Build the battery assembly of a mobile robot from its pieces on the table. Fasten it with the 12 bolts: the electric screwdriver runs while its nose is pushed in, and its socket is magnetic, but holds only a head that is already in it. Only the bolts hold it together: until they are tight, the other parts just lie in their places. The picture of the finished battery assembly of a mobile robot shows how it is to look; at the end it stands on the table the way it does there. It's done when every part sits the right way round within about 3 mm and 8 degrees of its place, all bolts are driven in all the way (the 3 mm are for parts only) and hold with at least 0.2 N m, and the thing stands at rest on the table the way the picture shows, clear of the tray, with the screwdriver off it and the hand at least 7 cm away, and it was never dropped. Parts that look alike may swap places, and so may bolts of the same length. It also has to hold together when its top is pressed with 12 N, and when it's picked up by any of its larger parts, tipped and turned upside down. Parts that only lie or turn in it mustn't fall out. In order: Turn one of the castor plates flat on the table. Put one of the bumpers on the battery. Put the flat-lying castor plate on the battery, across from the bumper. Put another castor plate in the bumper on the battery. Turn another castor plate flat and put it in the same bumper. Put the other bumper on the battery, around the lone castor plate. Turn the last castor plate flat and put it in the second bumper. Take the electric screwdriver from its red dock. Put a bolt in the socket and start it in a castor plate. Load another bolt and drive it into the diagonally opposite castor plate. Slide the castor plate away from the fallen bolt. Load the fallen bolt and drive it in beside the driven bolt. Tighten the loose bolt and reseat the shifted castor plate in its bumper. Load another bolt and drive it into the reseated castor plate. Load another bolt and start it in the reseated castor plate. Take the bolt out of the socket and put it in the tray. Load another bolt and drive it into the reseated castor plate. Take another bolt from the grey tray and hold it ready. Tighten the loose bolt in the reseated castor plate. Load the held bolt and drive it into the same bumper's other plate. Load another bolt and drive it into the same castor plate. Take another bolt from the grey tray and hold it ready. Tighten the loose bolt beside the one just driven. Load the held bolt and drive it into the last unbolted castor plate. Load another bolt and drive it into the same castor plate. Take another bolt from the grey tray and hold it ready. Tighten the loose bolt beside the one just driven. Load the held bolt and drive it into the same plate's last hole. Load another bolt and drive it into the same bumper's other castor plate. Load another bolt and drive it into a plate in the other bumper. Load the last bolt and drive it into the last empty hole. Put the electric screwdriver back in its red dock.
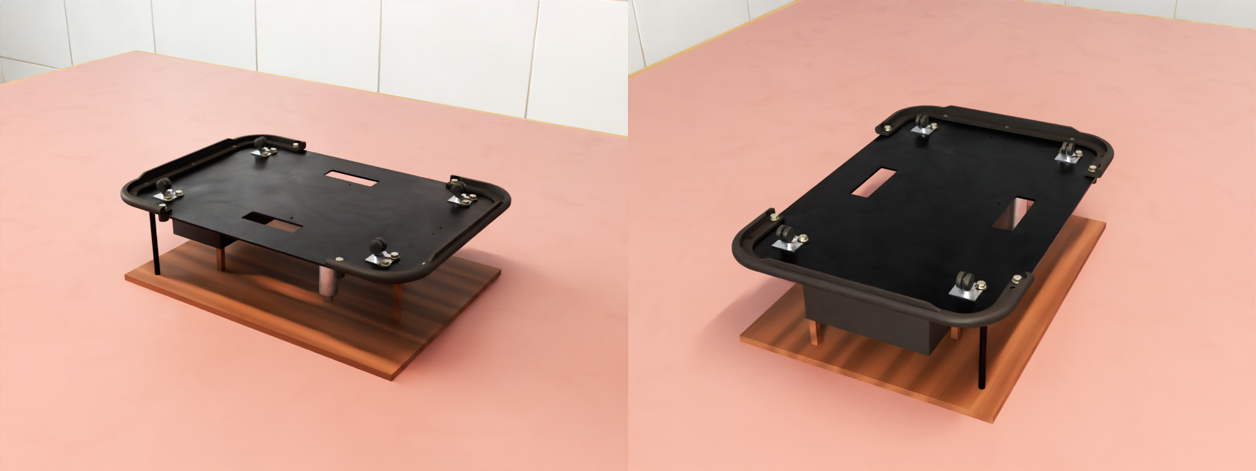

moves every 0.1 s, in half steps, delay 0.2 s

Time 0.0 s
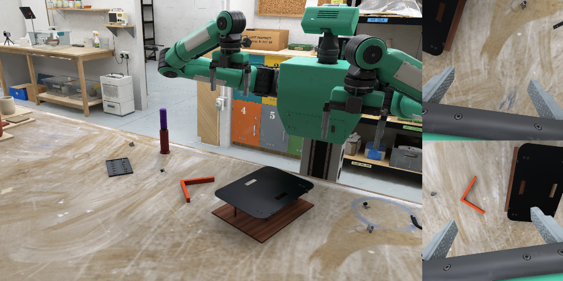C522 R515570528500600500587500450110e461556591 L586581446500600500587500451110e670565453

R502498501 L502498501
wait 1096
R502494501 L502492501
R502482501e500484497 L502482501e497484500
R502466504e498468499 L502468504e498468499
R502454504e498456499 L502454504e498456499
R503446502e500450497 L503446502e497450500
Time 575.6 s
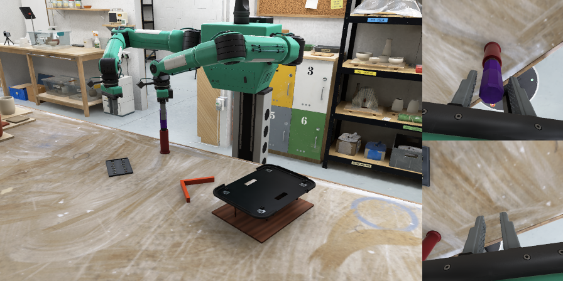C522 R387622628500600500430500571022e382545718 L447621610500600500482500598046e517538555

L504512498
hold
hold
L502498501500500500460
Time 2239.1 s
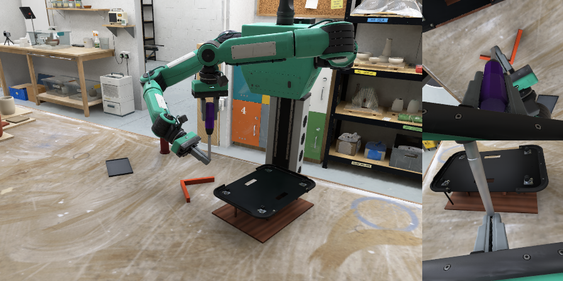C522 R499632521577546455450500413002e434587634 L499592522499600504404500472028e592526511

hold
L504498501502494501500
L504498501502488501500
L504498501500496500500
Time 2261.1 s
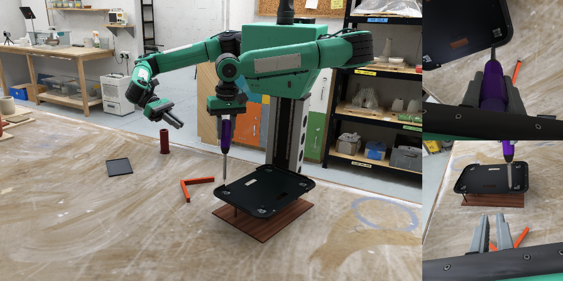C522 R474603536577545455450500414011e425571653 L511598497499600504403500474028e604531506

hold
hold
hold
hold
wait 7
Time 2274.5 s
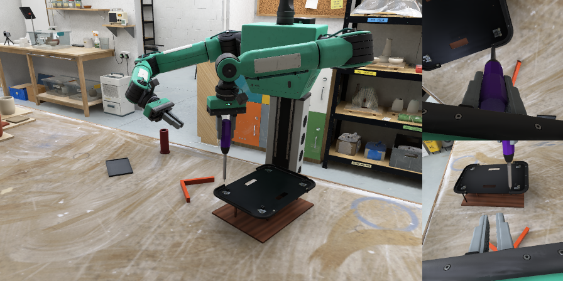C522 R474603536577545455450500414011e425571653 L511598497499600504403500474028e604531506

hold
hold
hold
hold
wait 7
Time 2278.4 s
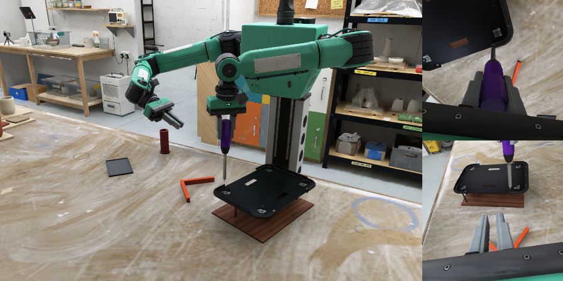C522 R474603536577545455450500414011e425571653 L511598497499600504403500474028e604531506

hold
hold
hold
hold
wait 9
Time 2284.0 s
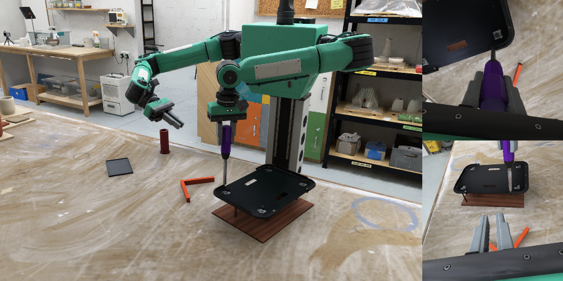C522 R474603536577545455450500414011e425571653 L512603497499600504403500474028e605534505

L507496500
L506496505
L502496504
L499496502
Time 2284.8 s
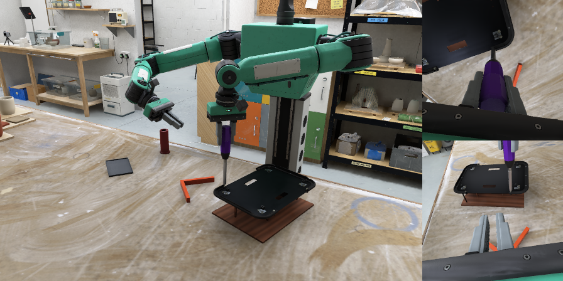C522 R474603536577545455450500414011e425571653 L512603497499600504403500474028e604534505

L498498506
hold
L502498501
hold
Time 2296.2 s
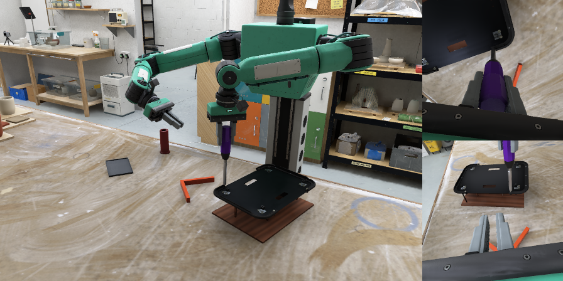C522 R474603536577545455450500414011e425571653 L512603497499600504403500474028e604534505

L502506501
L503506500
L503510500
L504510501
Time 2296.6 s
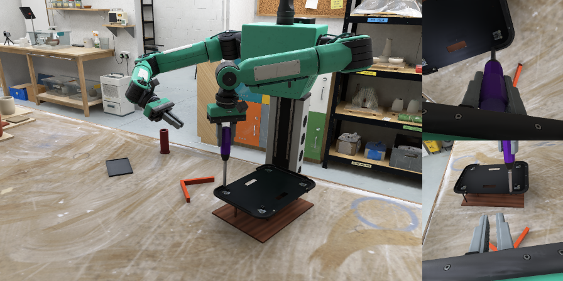C522 R474603536577545455450500414011e425571653 L512604497499600504403500474028e604534505

hold
hold
L503506502
L502506501
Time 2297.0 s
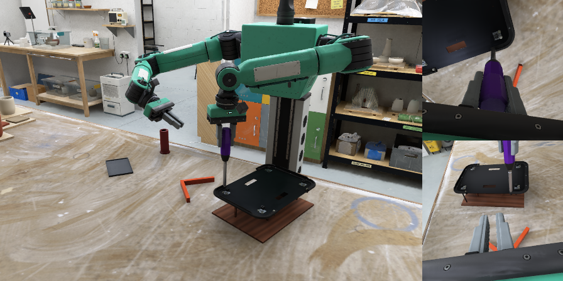C522 R474603536577545455450500414011e425571653 L512605497499600504403500474028e604535505

L500506500
L503506500
L506506499e499500502
L504506501
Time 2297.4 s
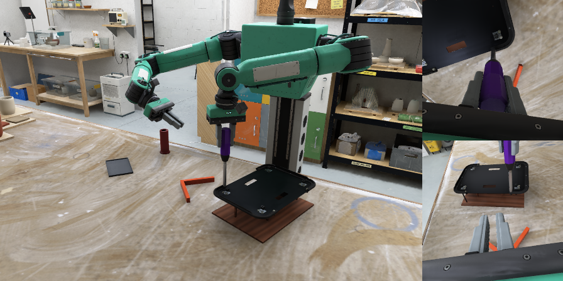C522 R474603536577545455450500414011e425571653 L511605497499600504403501474028e603535505

L503504502
hold
L503506502
hold
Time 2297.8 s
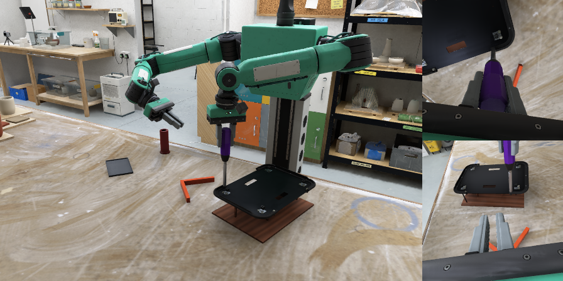C522 R474603536577545455450500414011e425572653 L512605497499600504403500474028e604534506

hold
hold
hold
hold
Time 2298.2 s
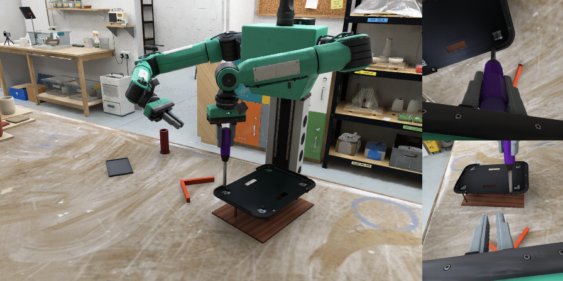C522 R474603536577545455450500414011e425572653 L512605497499600504403500474028e604534506

L504506501502500501500
hold
hold
hold
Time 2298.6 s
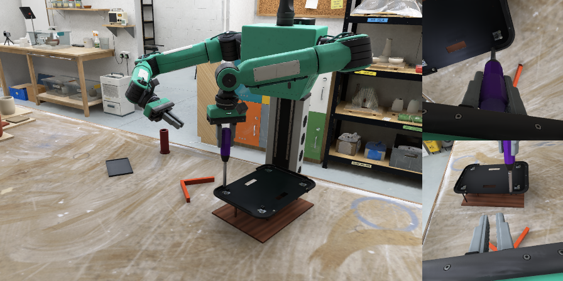C522 R474603536577545455450500414011e425572653 L512605497499600504404500474028e604534506

hold
hold
hold
hold
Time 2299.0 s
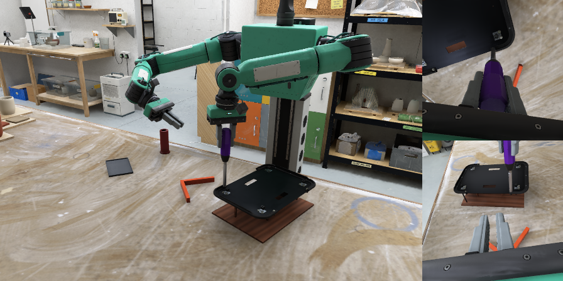C522 R474603536577545455450500414011e425572653 L512605497499600504404500474028e604534506

hold
hold
hold
hold
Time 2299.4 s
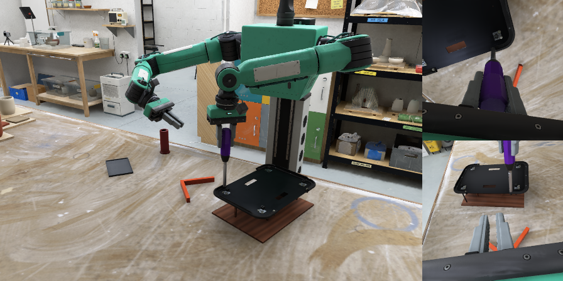C522 R474603536577545455450500414011e425572653 L512605497499600504403500474028e604534506

hold
hold
hold
hold
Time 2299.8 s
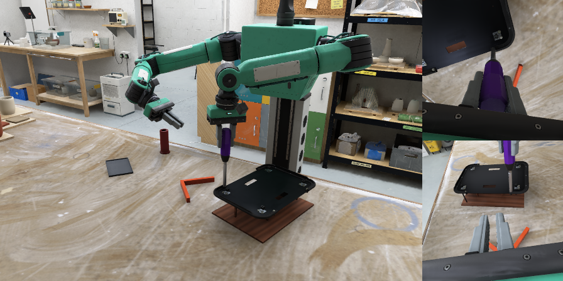C522 R474603536577545455450500414011e425572653 L512605497499600504403500474028e604534506

hold
hold
hold
hold
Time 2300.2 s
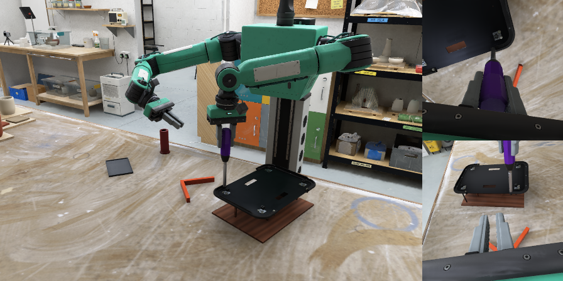C522 R474603536577545455450500414011e425572653 L512605497499600504403500474028e604534506

hold
hold
hold
hold
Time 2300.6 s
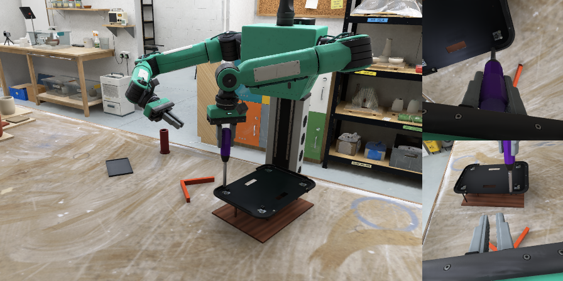C522 R474603536577545455450500414011e425572653 L512605497499600504403500474028e604534506

L504506501
hold
hold
L504508501
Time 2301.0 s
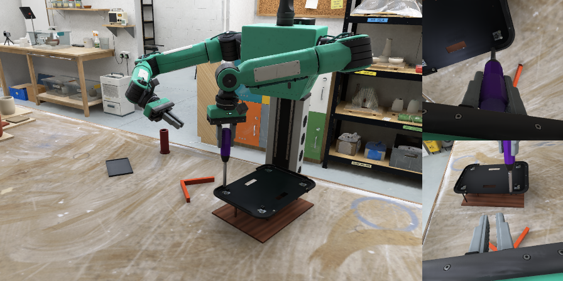C522 R474603536577545455450500414011e425572653 L512605497499600504403500474028e604534506

hold
hold
L505508504
hold
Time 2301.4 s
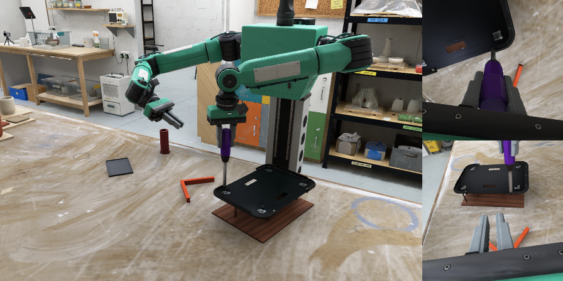C522 R474603536577545455450500414011e425572653 L512606497499600504403500474028e604534506

hold
L504508501
hold
hold
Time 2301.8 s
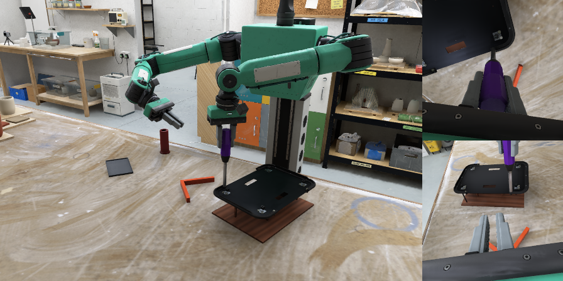C522 R474603536577545455450500414011e425572653 L512606497498600504404500474028e604534506

hold
hold
L503508502
hold
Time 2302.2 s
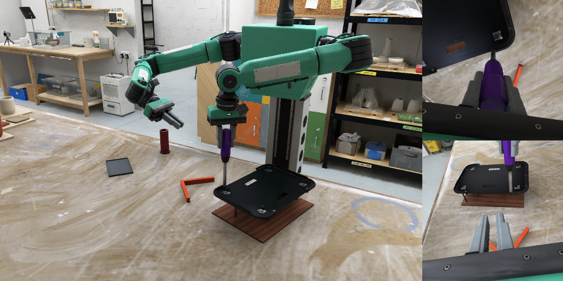C522 R474603536577545455450500414011e425572653 L512606497498600504404500474028e604535506

L504508501
hold
hold
hold
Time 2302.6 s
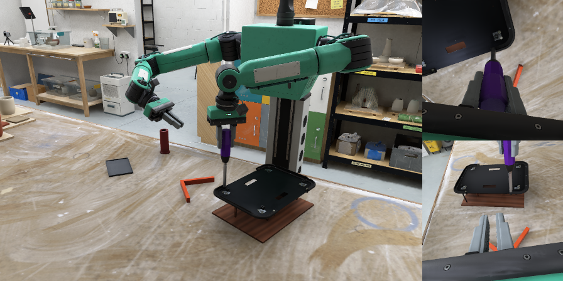C522 R474603536577545455450500414011e425572653 L512606497499600504404500474028e604535506

hold
hold
hold
hold
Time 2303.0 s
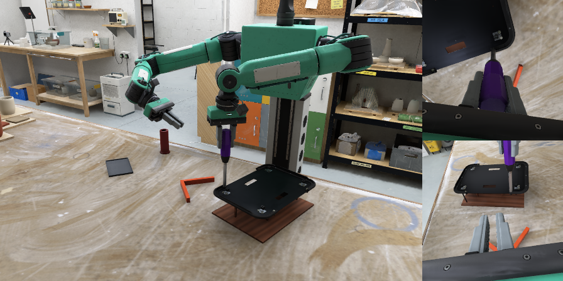C522 R474603536577545455450500414011e425572653 L512606497499600504404500474028e604535506

hold
hold
hold
hold
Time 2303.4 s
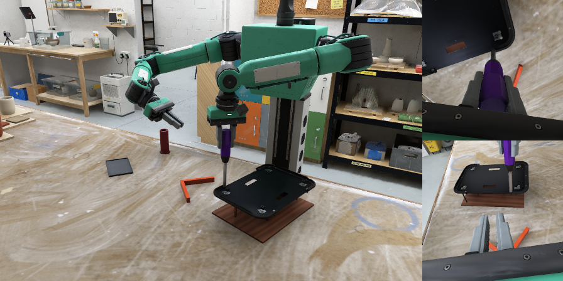C522 R474603536577545455450500414011e425572653 L512606497499600504404500474028e604535506

hold
hold
hold
hold
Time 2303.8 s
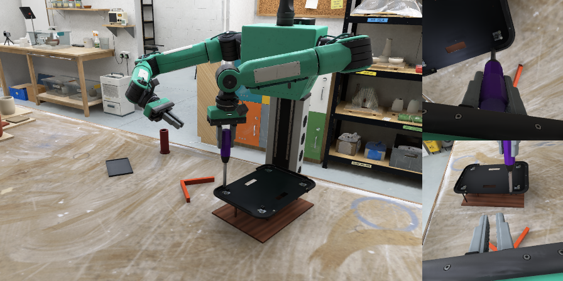C522 R474603536577545455450500414011e425572653 L512606497499600504404500474028e604535506

hold
hold
hold
hold
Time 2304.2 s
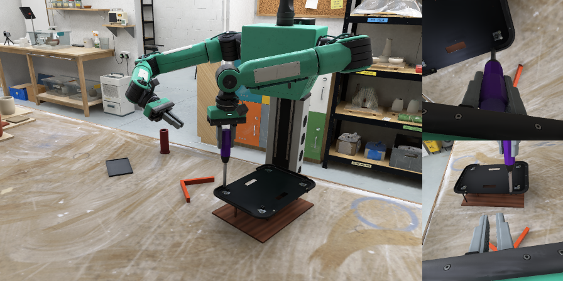C522 R474603536577545455450500414011e425572653 L512606497499600504404500474028e604535506

hold
hold
hold
hold
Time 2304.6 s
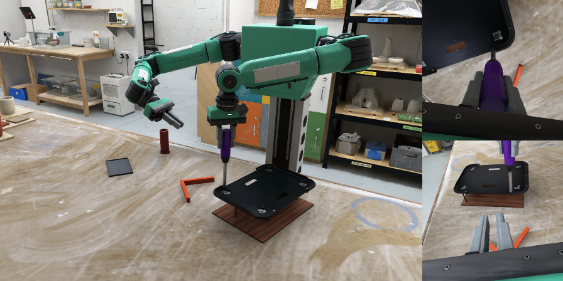C522 R474603536577545455450500414011e425572653 L512606497499600504404500474028e604535506

hold
hold
hold
hold
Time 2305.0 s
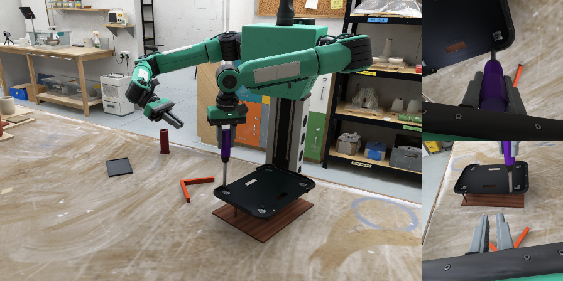C522 R474603536577545455450500414011e425572653 L512606497499600504403500474028e604535506

hold
L504504501
L504500501
L504496501
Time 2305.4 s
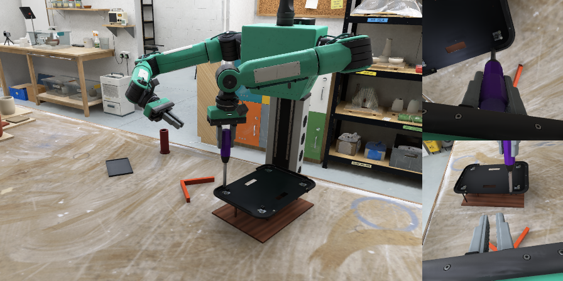C522 R474603536577545455450500414011e425572653 L512606497499600504403500474028e604535506

L503494502
L503492502
L503490502
L503486502
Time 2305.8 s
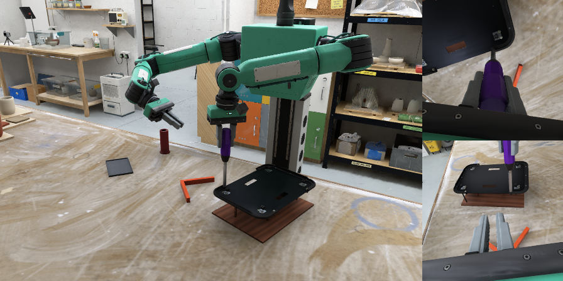C522 R474603536577545455450500414011e425572653 L512605497499600505404500474028e604534506

L505484504
L506486502
L504486501
L503486500
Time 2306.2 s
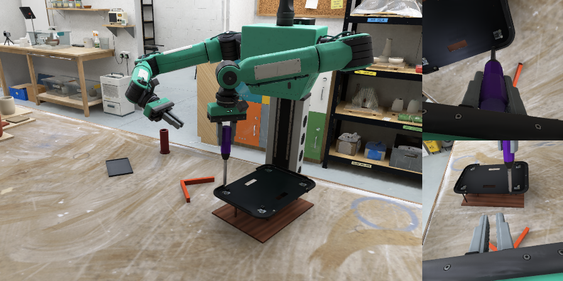C522 R474603536577545455450500414011e425572654 L512603497499600505403500474028e604533506

L503486500
L502486501
L502486501
L502486501
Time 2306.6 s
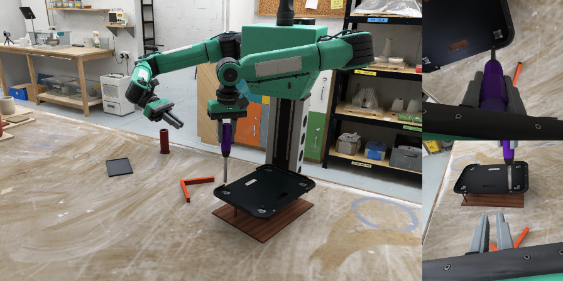C522 R474603536577545455450500414011e425572653 L512601497499600505403500474028e605532506

L503486500
L504486501
L504486501
L502486501
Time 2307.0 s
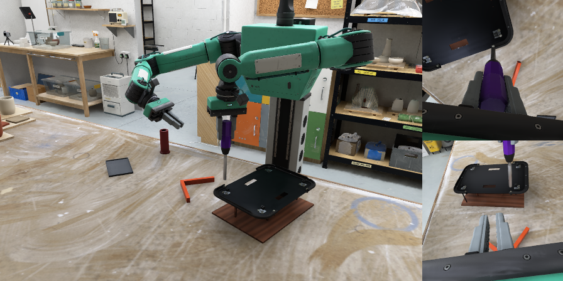C522 R474603536577545455450500414011e425572653 L512598497499600505403500474028e605531506

L503486500
L503488500
hold
hold
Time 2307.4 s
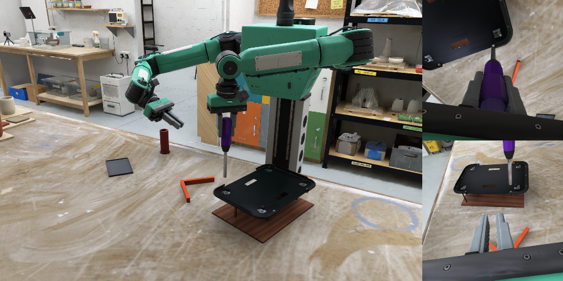C522 R474603536577545455450500414011e425572653 L512596496499600505403500474028e605530506

L503496502
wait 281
B500496500
B500486500
B500471500
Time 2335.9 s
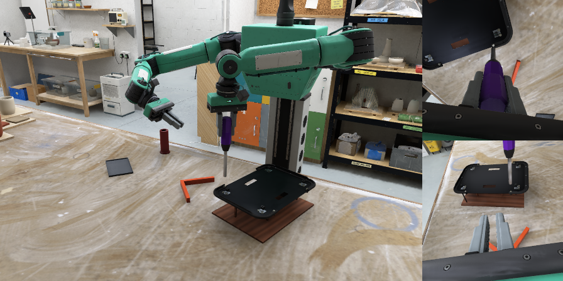C522 R474603536577545455450500414011e425572653 L512596496499600505403500474028e605530506

B500457500
B500448500
L495496506498500499500 B500443499
B500443499
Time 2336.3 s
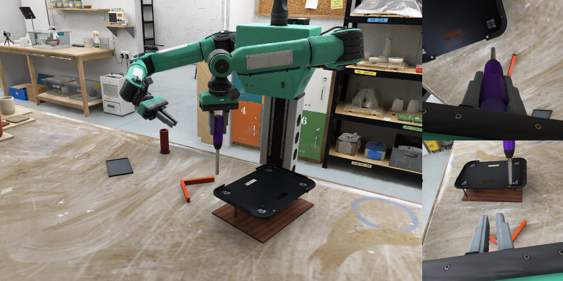C522 R465603541577545455450500413011e415572659 L503596502498600505404500474028e595530512

B500449500
B500457500
B500470499
B500484499
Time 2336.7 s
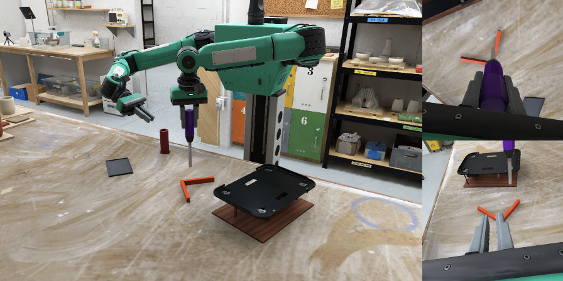C522 R442603554577545455450500414011e394572672 L480596515499600504403500474028e574530524

hold
hold
hold
hold
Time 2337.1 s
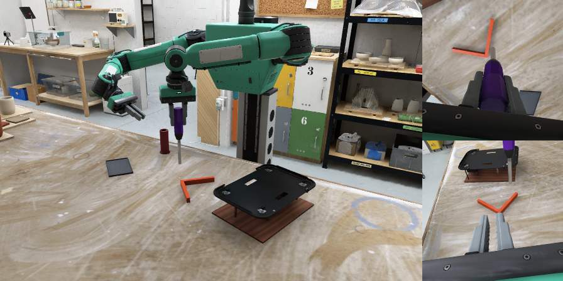C522 R435603558577545455450500414011e387572676 L473596519499600504403500474028e567530528

hold
hold
hold
hold
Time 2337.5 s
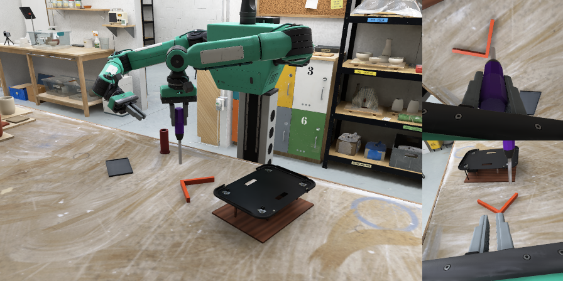C522 R435603558577545455450500414011e387572676 L473596519499600504403500474028e566530528

hold
hold
hold
hold
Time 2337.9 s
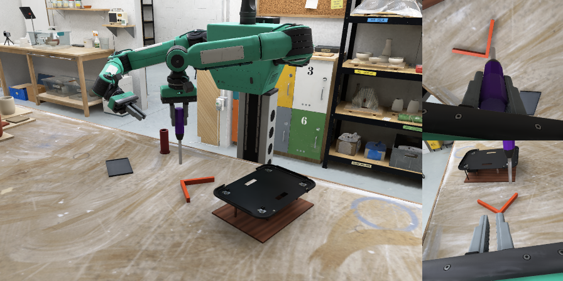C522 R436603558577545455450500414011e387572676 L474596518499600504403500474028e567530528

hold
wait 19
L503496502
L501496508
L500494517
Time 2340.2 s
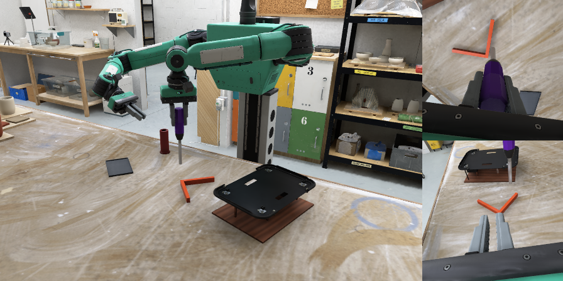C522 R436603558577545455450500414011e387572676 L474596519499600504403500474028e567530528

L493494532
L488494546
L484496563
L478496576
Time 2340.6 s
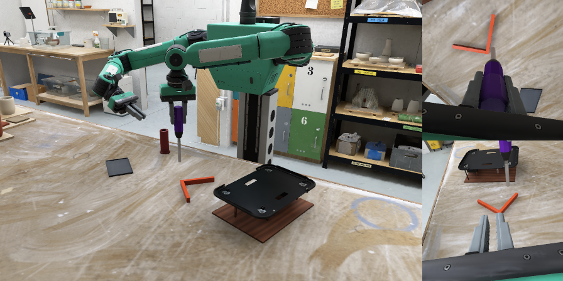C522 R436603558577545455450500414011e387572676 L472596524499600504403500474028e566529528

L478494591
L477492598
L476488599
L477488598
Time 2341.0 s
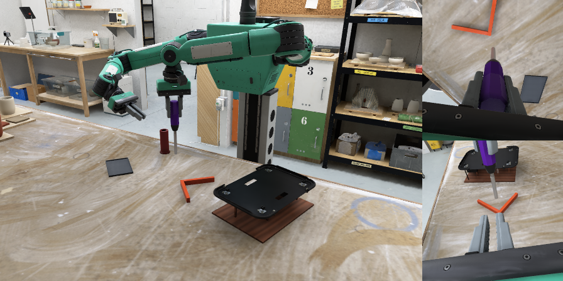C522 R436603558577545455450500414011e387572676 L467595541499600504403500474028e561527530

L476490597
L473492600
L473490600
L476490599
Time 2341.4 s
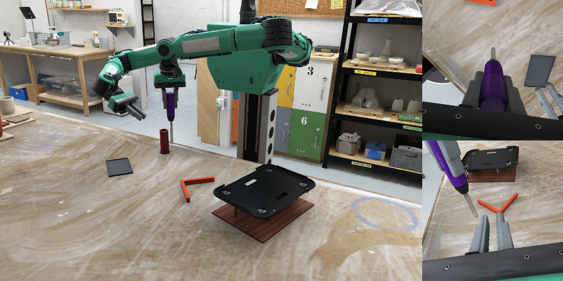C522 R436603558577545455450500414011e387572676 L461594562499600504403500474028e552524534

L477490598
L477490595
L475488594502498501500
L477488592
